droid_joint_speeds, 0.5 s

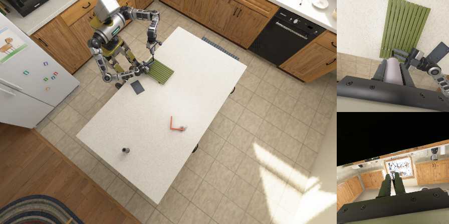R joints 36 31 -60 94 126 -26 99, 456 52 95, 24 97 -10, -97 24 0, 12. L joints 95 22 -77 87 94 -105 62, 462 68 246, -1 0 -100, -7 -100 1, 34. Torso joints 353. Base. Camera 1066 -690 1364, -13 27 -95, 85 53 4

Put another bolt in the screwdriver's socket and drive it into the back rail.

[1.00, 0.03, -1.00, -0.06, -0.70, 0.13, 1.34, 1.00, -0.01, 0.05, -0.12, 0.11, 0.02, 0.13, 0.05, 0.78, 0.009, 0.000, 0.000, 0.000]
